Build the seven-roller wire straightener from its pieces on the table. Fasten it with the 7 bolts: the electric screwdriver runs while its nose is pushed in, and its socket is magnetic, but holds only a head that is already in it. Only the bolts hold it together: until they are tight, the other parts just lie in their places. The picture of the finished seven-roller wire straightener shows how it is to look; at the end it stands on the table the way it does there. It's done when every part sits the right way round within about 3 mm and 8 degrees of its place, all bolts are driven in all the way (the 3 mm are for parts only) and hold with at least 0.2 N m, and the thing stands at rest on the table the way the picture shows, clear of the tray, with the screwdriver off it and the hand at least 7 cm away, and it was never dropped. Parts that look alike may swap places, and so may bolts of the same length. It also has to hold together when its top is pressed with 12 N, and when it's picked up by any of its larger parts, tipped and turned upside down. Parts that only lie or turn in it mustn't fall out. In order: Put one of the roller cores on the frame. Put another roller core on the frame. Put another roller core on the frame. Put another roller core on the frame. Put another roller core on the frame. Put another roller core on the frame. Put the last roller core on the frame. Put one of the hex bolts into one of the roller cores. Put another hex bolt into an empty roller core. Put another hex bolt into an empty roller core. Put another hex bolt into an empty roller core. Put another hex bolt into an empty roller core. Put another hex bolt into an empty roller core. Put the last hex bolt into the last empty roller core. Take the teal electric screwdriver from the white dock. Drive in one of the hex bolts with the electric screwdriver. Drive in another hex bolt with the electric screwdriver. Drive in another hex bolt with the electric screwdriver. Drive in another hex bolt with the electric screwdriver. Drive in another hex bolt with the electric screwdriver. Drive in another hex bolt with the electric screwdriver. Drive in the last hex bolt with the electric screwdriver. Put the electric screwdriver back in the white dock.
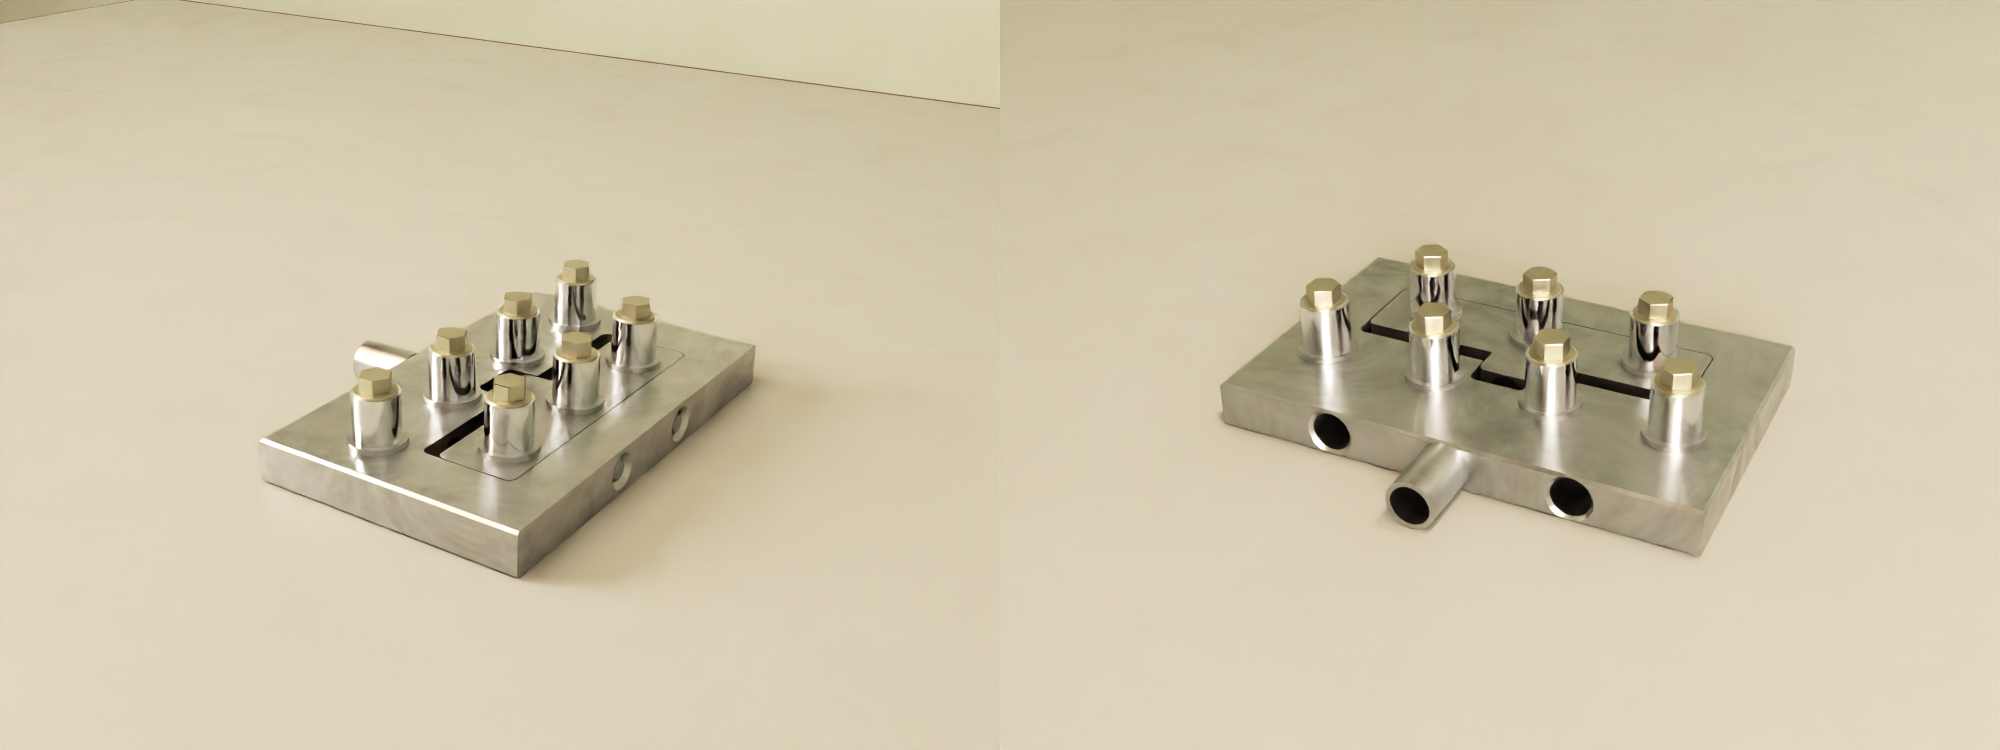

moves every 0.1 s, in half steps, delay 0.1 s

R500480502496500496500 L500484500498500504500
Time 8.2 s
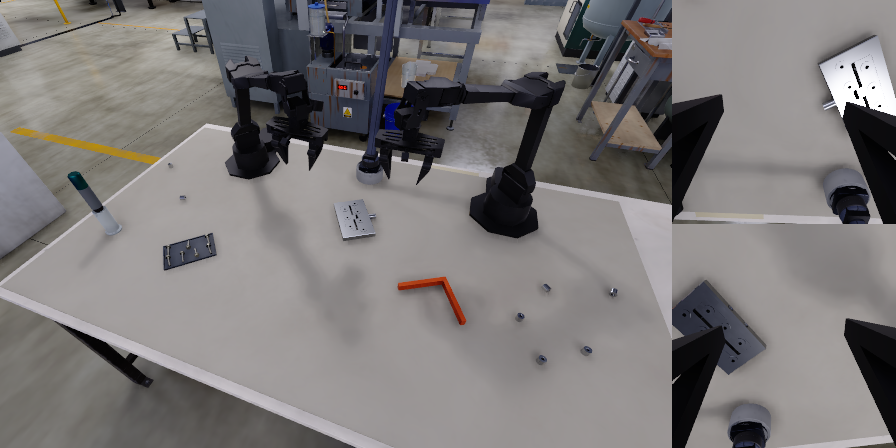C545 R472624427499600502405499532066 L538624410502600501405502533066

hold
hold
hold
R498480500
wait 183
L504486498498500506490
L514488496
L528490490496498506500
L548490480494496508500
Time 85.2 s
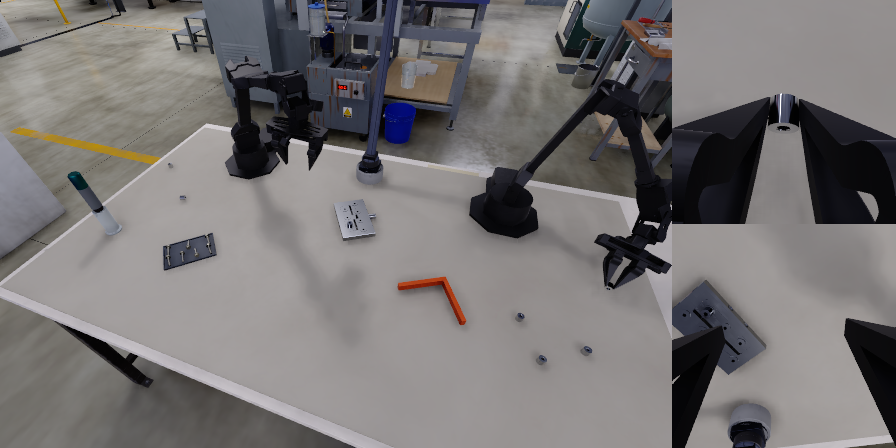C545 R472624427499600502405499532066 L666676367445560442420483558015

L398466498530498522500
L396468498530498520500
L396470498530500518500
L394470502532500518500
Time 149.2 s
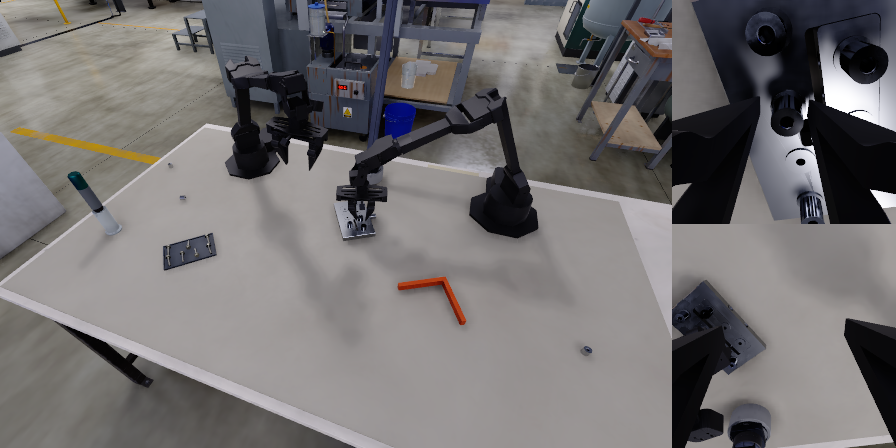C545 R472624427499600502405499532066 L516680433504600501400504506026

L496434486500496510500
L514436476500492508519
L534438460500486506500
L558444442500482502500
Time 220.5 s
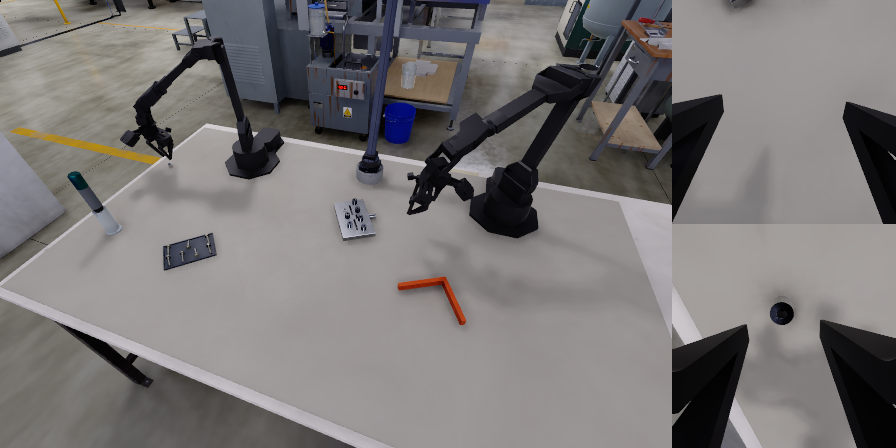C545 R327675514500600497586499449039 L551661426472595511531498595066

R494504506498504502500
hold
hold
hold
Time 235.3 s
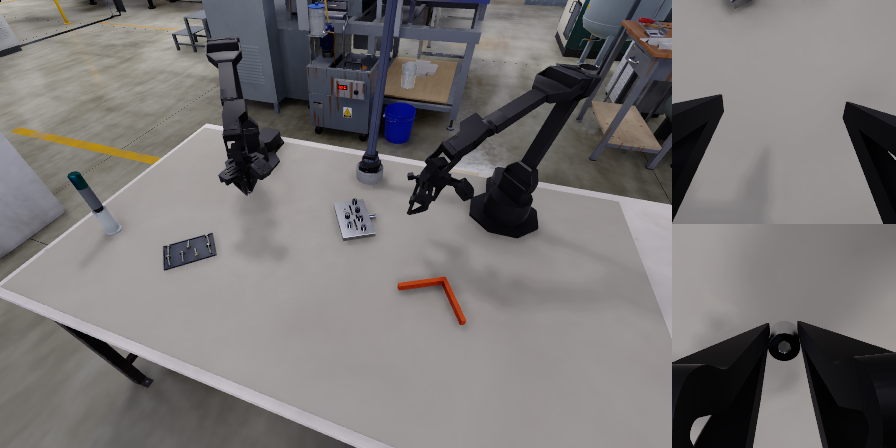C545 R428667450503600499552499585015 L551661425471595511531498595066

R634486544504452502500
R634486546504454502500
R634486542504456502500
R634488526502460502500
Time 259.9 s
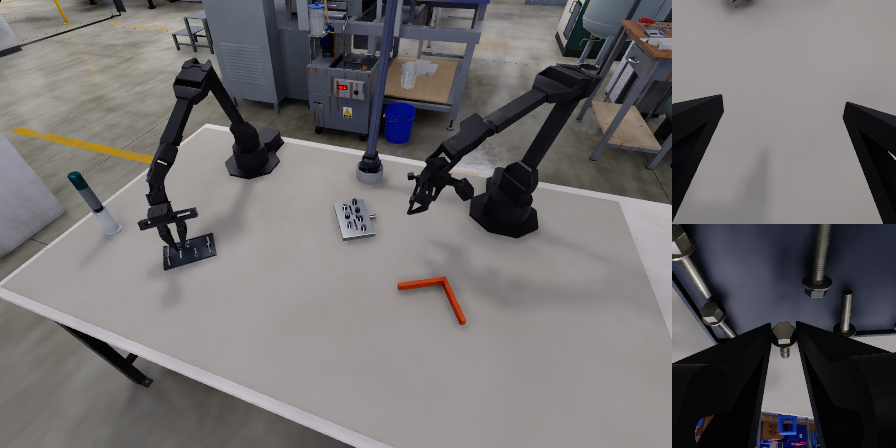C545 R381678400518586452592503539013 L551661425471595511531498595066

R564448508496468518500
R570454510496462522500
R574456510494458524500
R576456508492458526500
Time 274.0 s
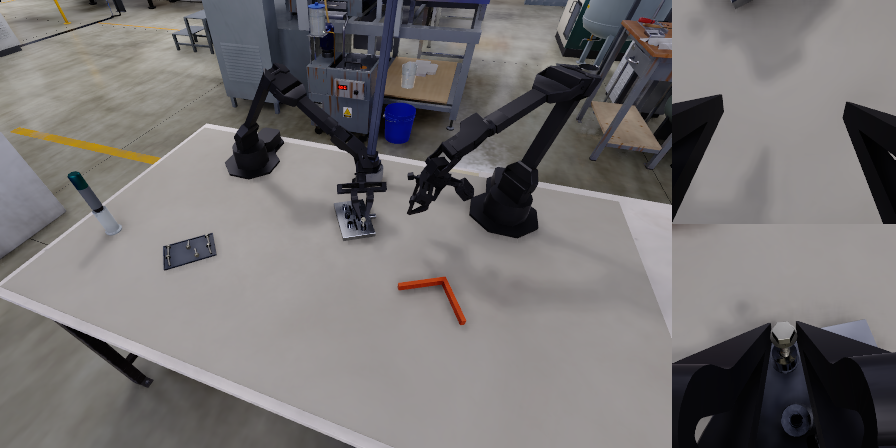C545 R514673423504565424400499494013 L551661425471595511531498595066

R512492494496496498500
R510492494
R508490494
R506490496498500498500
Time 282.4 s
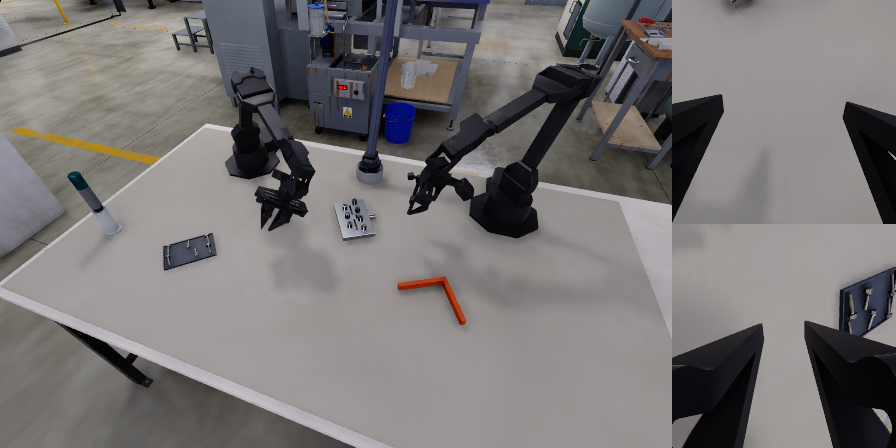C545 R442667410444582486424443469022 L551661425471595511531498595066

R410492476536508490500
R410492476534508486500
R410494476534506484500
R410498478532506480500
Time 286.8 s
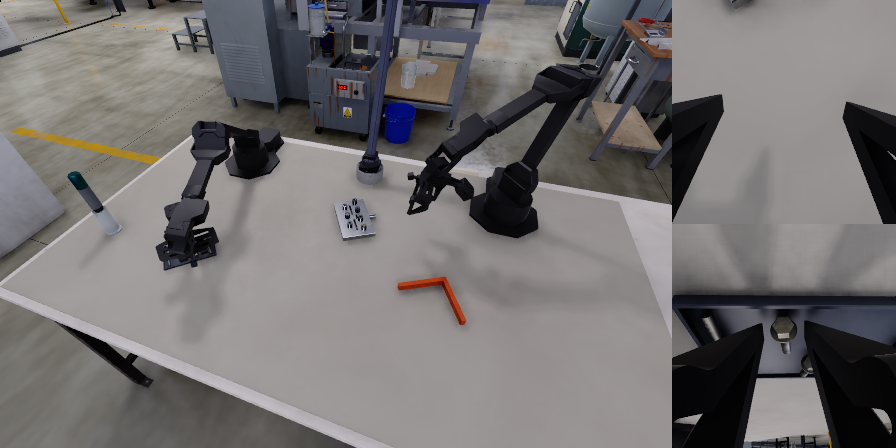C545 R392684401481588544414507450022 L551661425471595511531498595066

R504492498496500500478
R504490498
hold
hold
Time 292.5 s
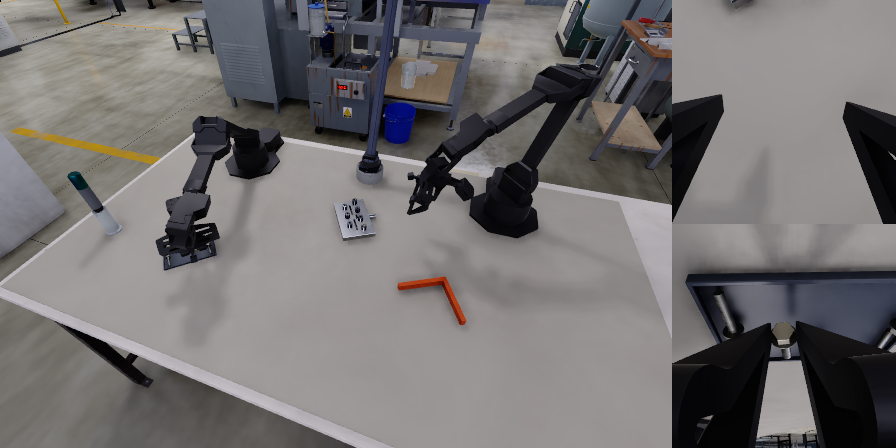C545 R394679402479588543413502451013 L551660425471595511531498595066

R582436516472500530500
R590436520466498530500
R592438522462498530500
R592440522458496526500
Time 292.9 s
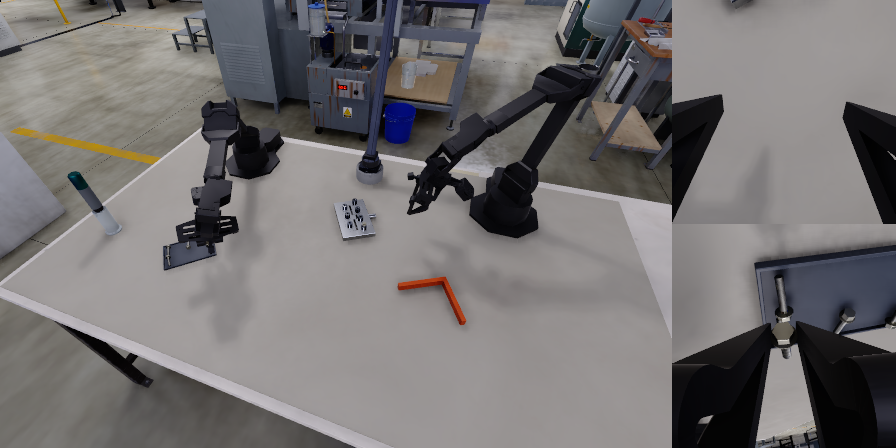C545 R405674405466587535413485453013 L551660425471595511531498595066

R592442520456496524500
R592446520454496520500
R592448520454494518500
R592452520452492514500
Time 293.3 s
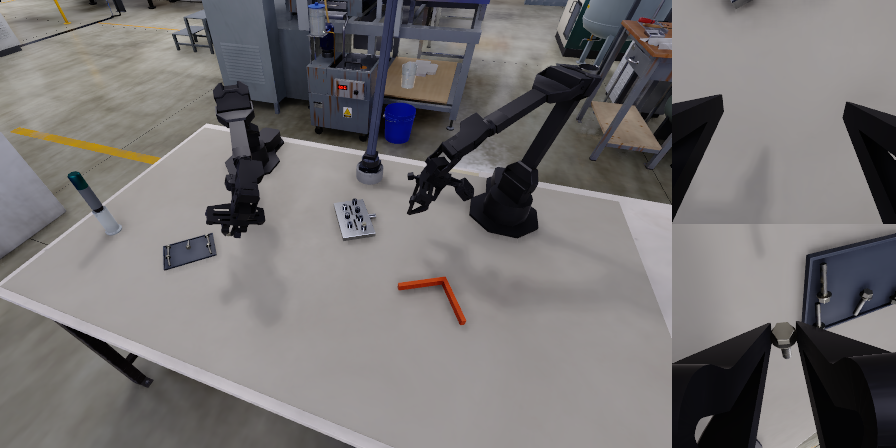C545 R419670409453586519417464458013 L551660425471595511531498595066

R592452520452492510500
R594454522450492506500
R594454522450490502500
R596456522450490498500
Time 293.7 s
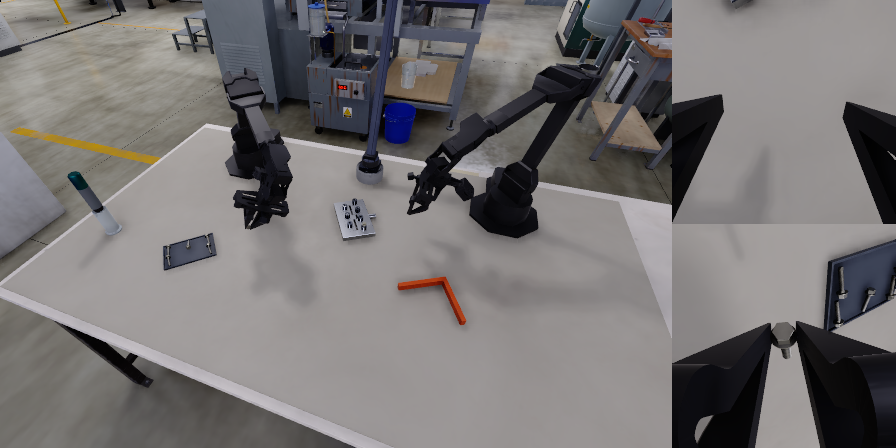C545 R435666414446584495422447467013 L551660425471595511531498595066

R598456522450488494500
R596458520450490490500
R596460520450488488500
R598462520452488484500
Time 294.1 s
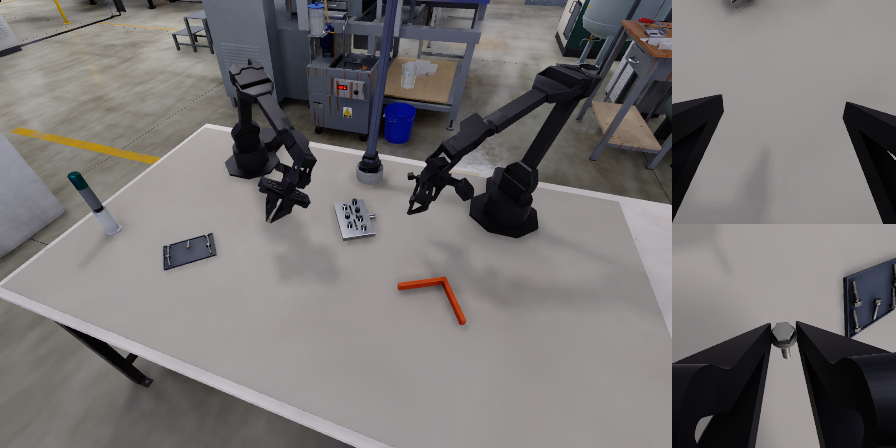C545 R448664417447581476422442476013 L551660425471595511531498595066

R600462520454488480500
R602460520456488476500
R600460520458490472500
R600462522460490468500
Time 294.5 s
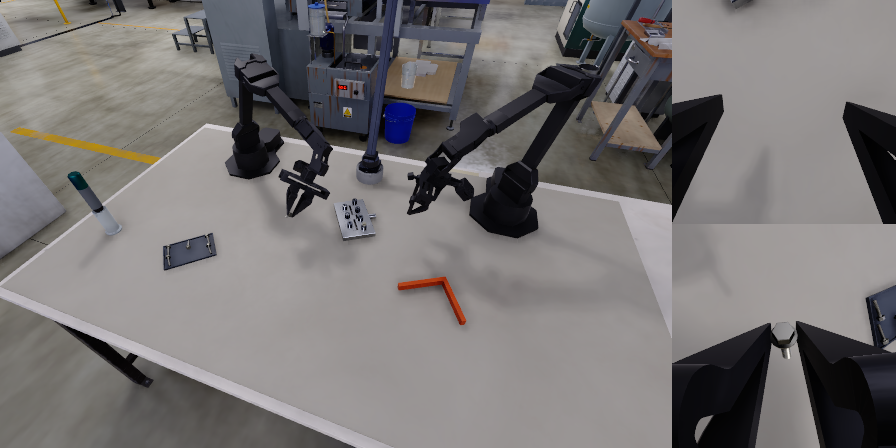C545 R462663420455577456419444485013 L551660425471595511531498595066

R600466524462490466500
R602478526466488466500
R604490528468488466500
R608492526472488464500
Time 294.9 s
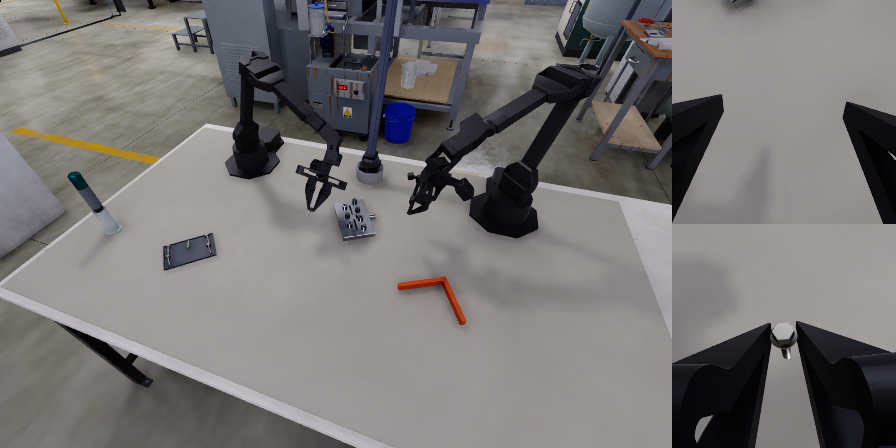C545 R479662425470573439410457492013 L551660425471595511531498595066

R612492526474488462500
R616490524476490458500
R618486524478490456500
R614486522480490456500
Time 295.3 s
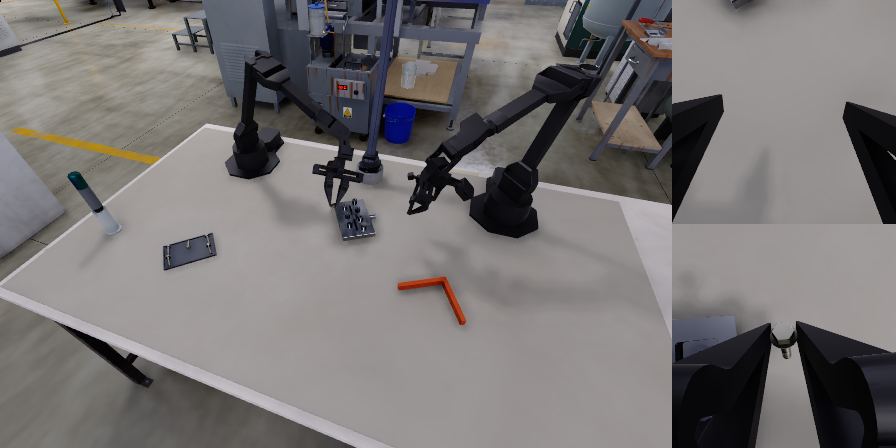C545 R493663428485569429404472493013 L551660425471595511531498595066

R608488520484490458500
R590494516488492464500
R570502512492494470500
R546510508
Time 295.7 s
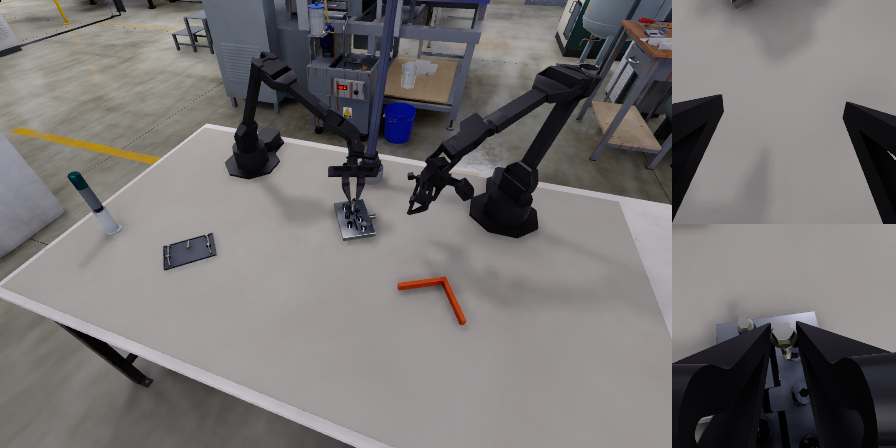C545 R508664432502565424401493491013 L551660425471595511531498595066

R526514506
R514512504496496494500
R508508504
hold
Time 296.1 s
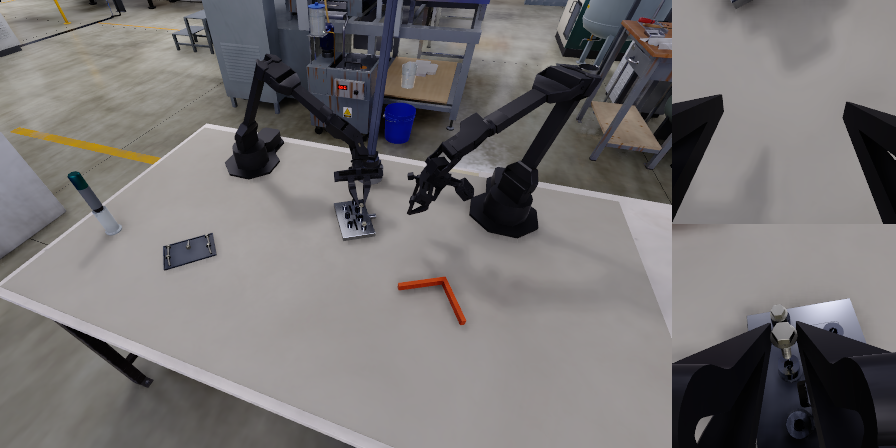C545 R513668433507564423400500490013 L551660425471595511531498595066

hold
hold
hold
hold
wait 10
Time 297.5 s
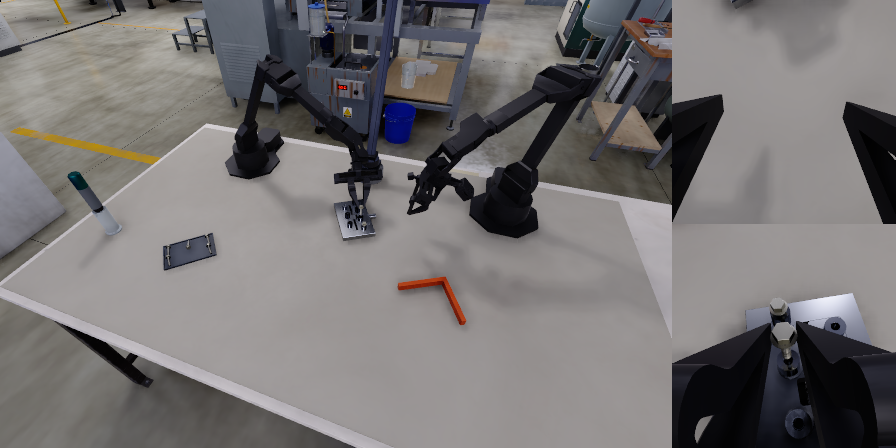C545 R513670433508563423401500490013 L551660425471595511531498595066

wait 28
R508488498498502496500
R508488494498504494500
R508488494498504492500
R508486494498504490500
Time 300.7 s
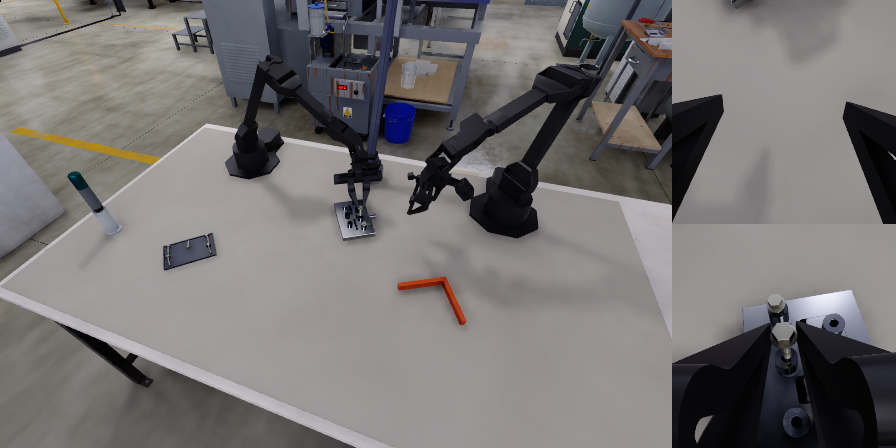C545 R512671433507564423400500491013 L551660425471595511531498595066

hold
R508486494
R506488496498500498500
R504490496
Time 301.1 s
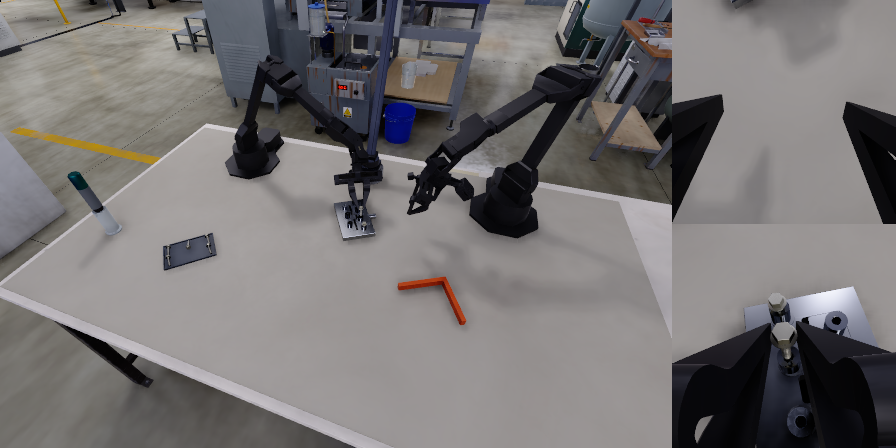C545 R513671433507564423400502492013 L551660425471595511531498595066

R504490496
hold
R504490496
hold
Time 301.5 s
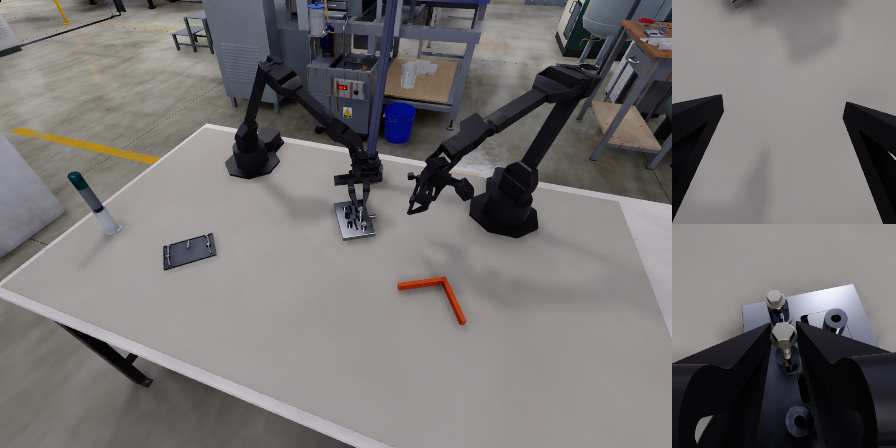C545 R512672433507564424400502492013 L551660425471595511531498595066

R504492496498500498500
hold
hold
R506488496498500498500
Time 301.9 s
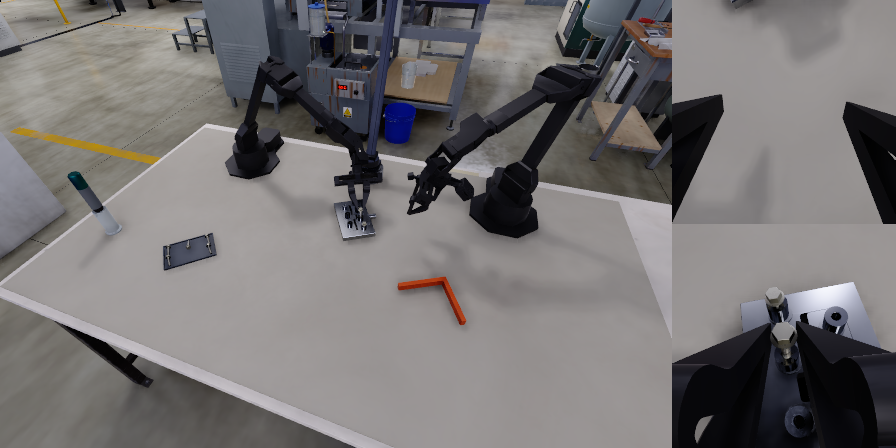C545 R512673433507564424400501492013 L551660425471595511531498595066

hold
hold
hold
hold
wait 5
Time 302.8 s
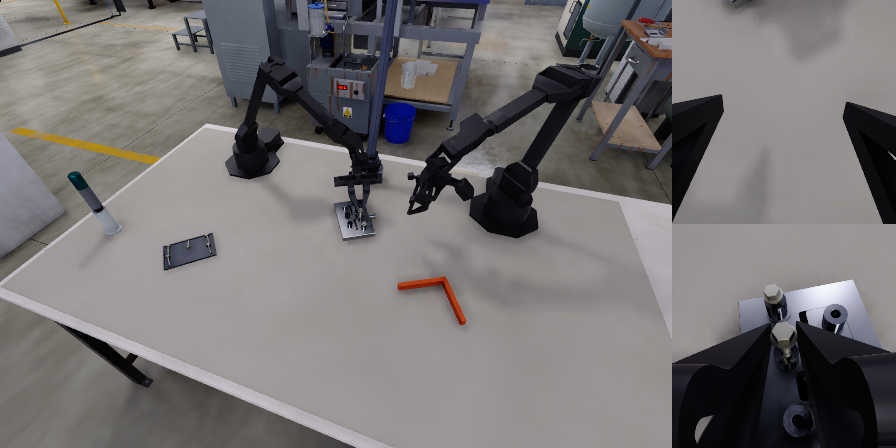C545 R512673434506564424400501492013 L551660425471595511531498595066

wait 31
R506484496
R508488496496500496500
R508490494
R510494494
R510492494
R508492494
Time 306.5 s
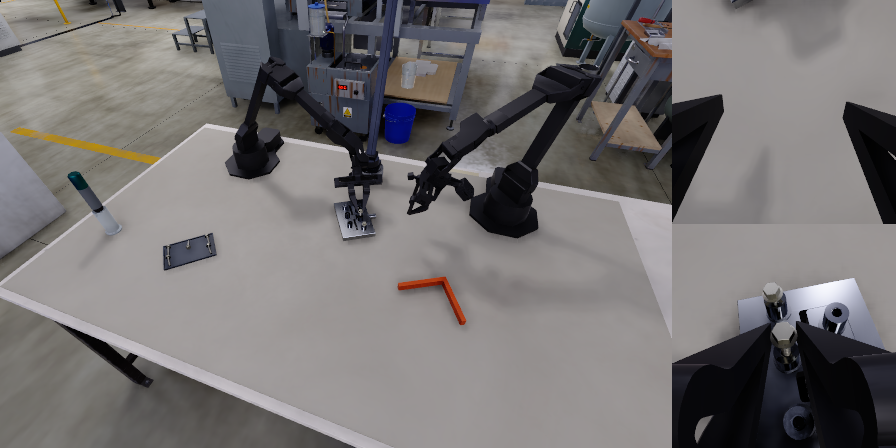C545 R512674433506564423400501493013 L551660425471595511531498595066

R508490496
R506492496
R504494496498500498500
R504498498
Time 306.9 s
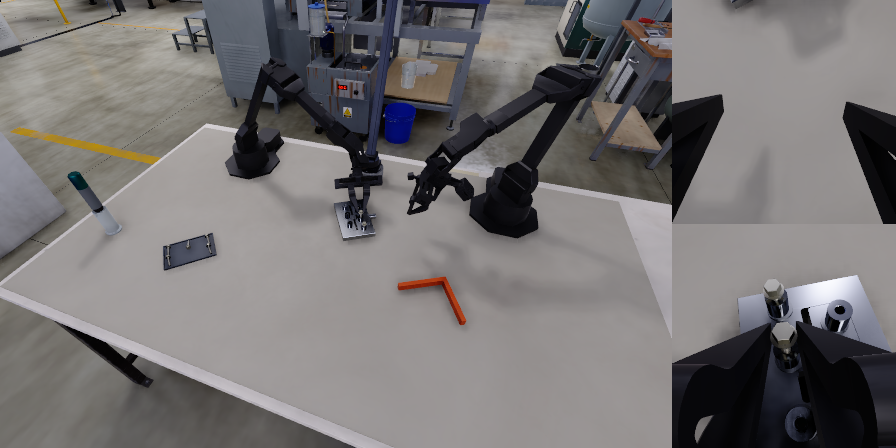C545 R513675433506564423400501493013 L551660425471595511531498595066

R502496498498500500500
hold
R504490496498500498514
R504488496498500498509
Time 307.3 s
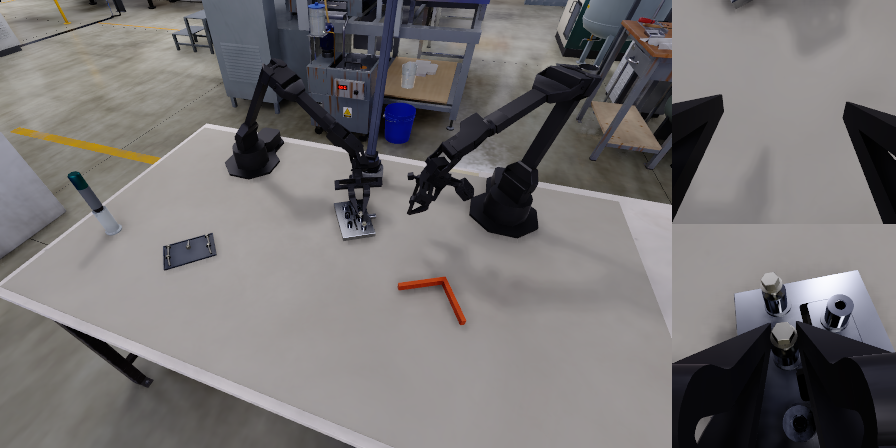C545 R512676433506564423400500493013 L551660425471595511531498595066

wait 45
R506472496496500496500
R510454494494500492500
R512442492
R512434492
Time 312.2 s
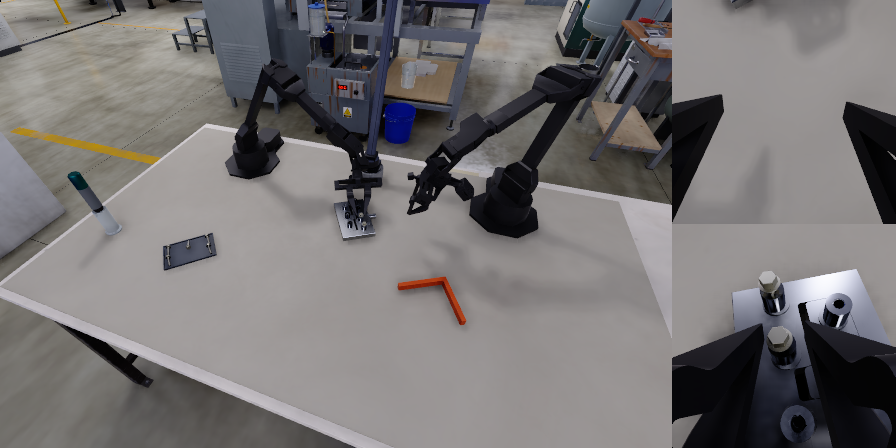C545 R512677433505564423400500493022 L551660425471595511531498595066

R504430492496500494500
R490432490498502498500
R470436488498502504500
R452438482500504512500
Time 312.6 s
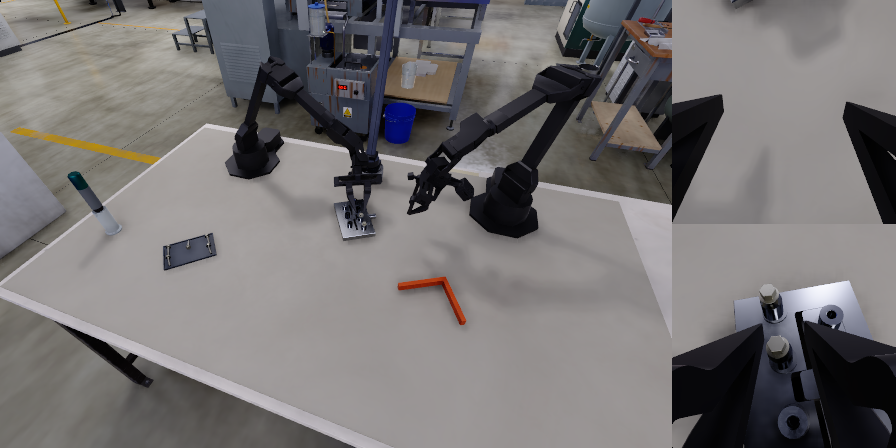C545 R511673433504565424400498492022 L551660425471595511531498595066

R428444478502506520500
R410450476504508528500
R396452474506510532500
R386456474510512534500
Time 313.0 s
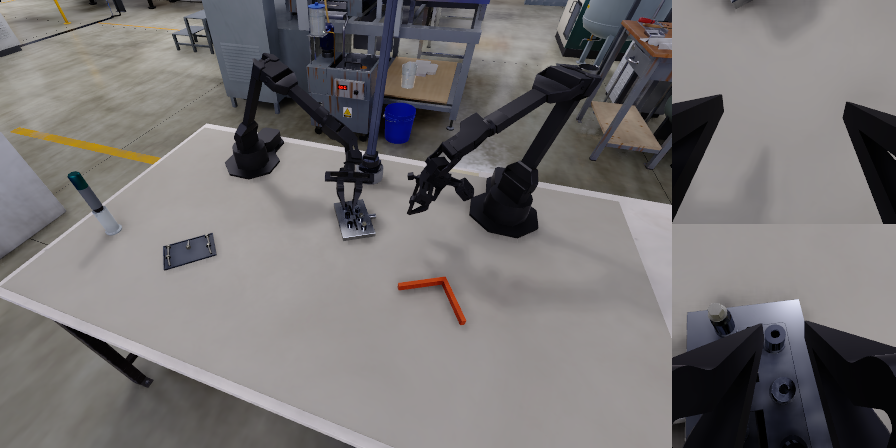C545 R501669431494567426402484494022 L551660425471595511531498595066

R382458472514512532500
R382460472516512532500
R388460472518512530500
R396460472520512526500
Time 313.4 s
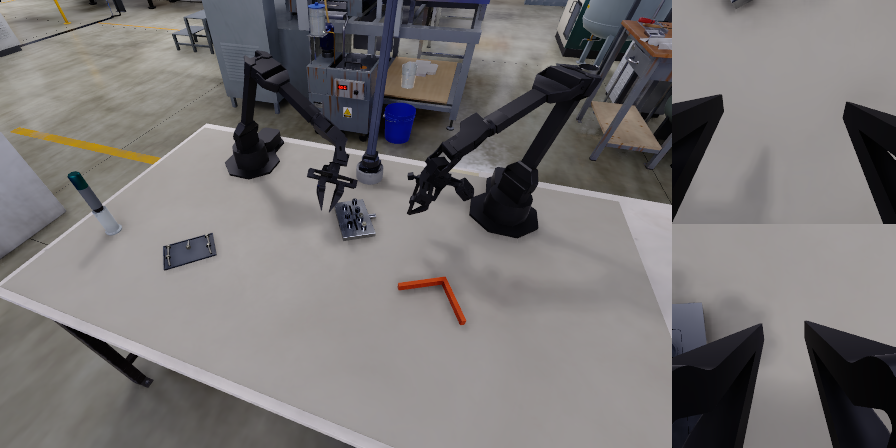C545 R483667428476570433407463496022 L551660425471595511531498595066

R400468472522512526500
R400480474526514526500
R402484474530514524500
R404484476532514520500
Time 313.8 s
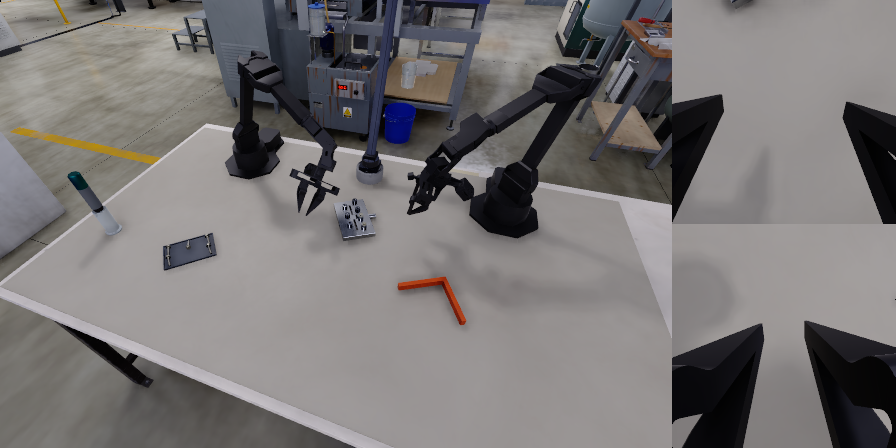C545 R467666425459573446415448493022 L551660425471595511531498595066

R404486476534514518500
R402490476534514514500
R404490474536514512500
R406492474538516508500
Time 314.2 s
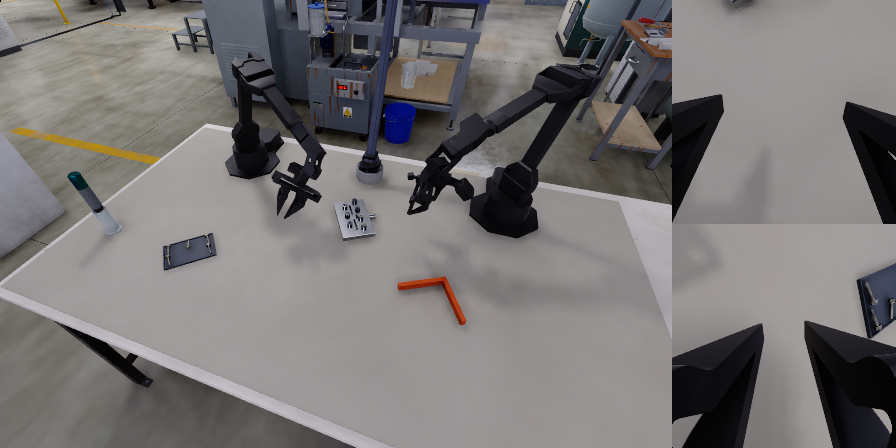C545 R451666422448577464421440487022 L551660425471595511531498595066

R406492476538516506500
R406492476538516502500
R406490476538514498500
R408490476538514494500
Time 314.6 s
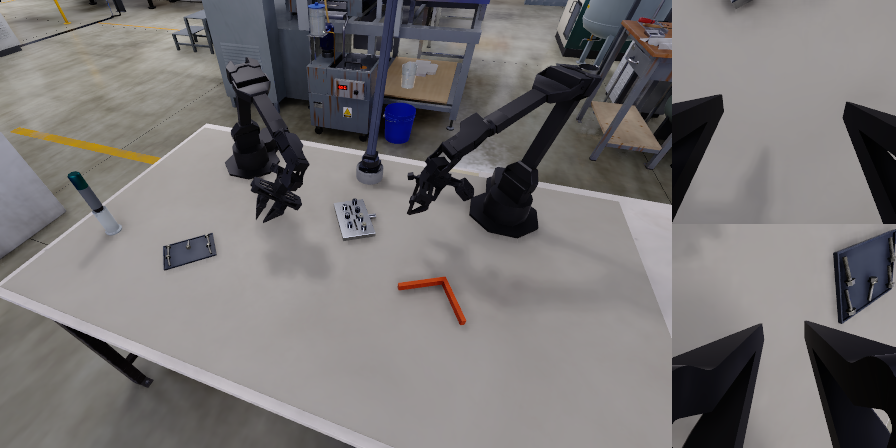C545 R437667420442580486423441478022 L551660425471595511531498595066

R408492476536514490500
R410496476536514486500
R410498474534512482500
R412498472534512480500
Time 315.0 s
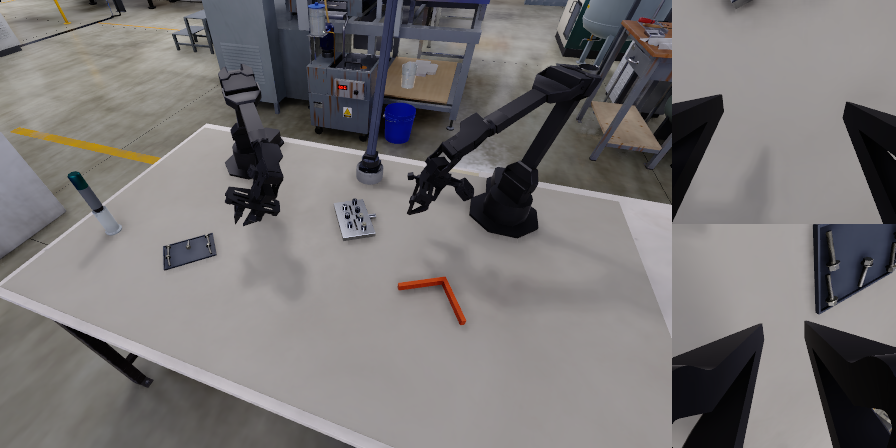C545 R422668417446583509419450470022 L551660425471595511531498595066

R410500472532510476500
R408502472530510474500
R406504472528508470500
R404506472524508468500
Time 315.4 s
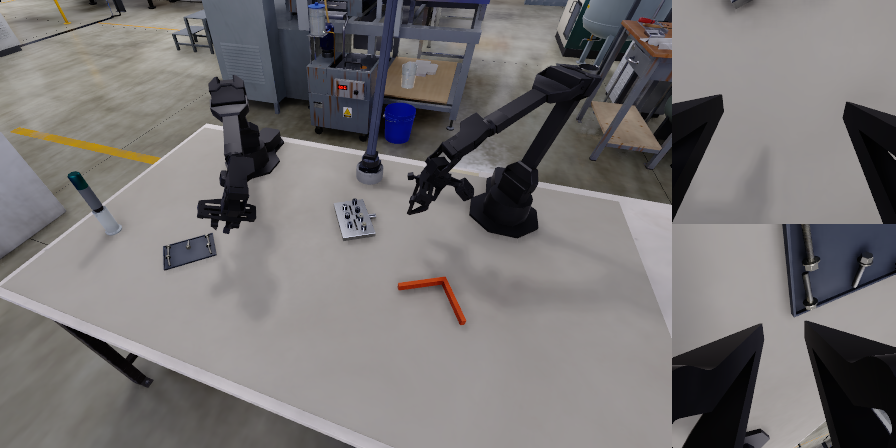C545 R407671414459586530412470464022 L551660425471595511531498595066

R406508474520506466500
R406510474516506464500
R412510476512504466500
R420510476508502468500
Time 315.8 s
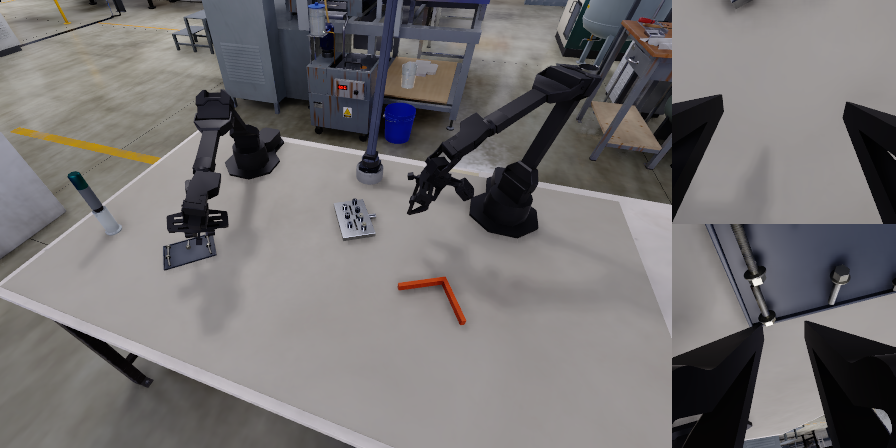C545 R394674411474587541407489464022 L551660425471595511531498595066

R436510478504500474500
R452510480500500480500
R470510486498500488500
R482508492498500492500
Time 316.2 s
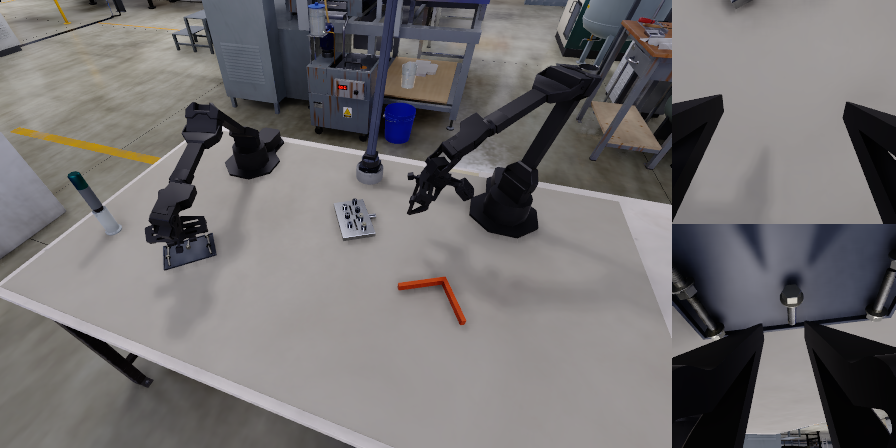C545 R384678409486588546407504464022 L551660425471595511531498595066

R490504496498500496500
hold
hold
hold
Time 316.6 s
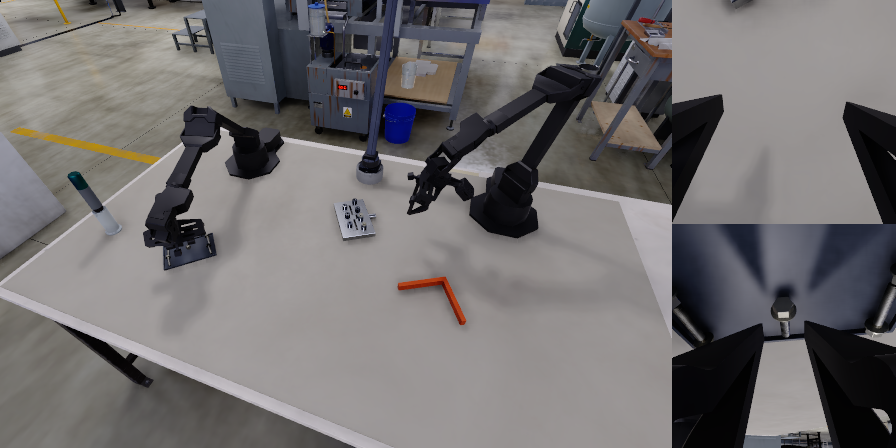C545 R383681409488588547407507464022 L551660425471595511531498595066

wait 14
R496488492
R500492490
R502494486
R504496488
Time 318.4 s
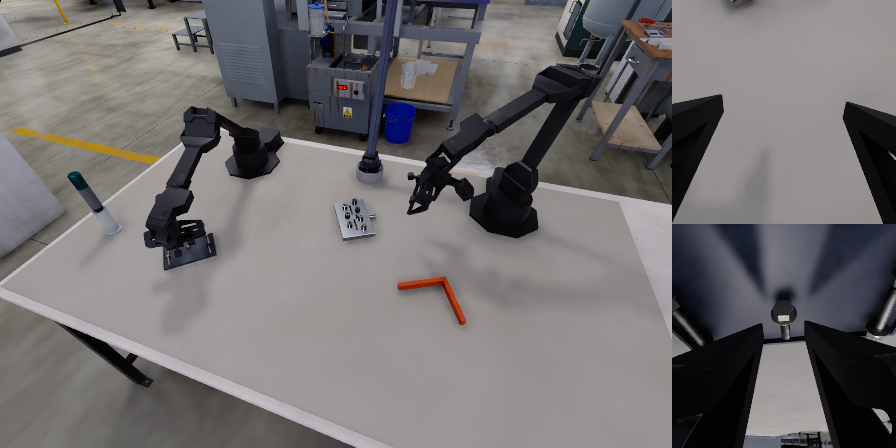C545 R383681409489588547407507464022 L551660425471595511531498595066

R504496492
R504498494
R504500496
R504498496
